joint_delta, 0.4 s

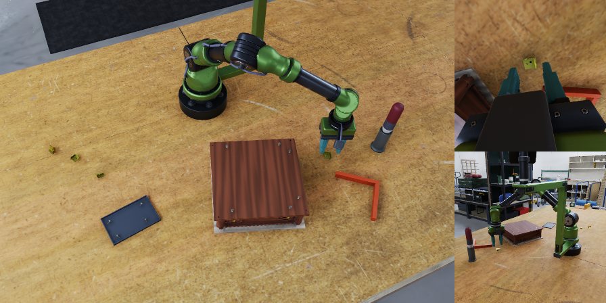R joints -4 48 47 91 -59 69 -111, 383 276 50, 0 0 -100, 42 91 0, 40. Camera 943 -341 1097, -53 24 -81, 41 91 1

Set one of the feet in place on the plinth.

R499502498502499495503494
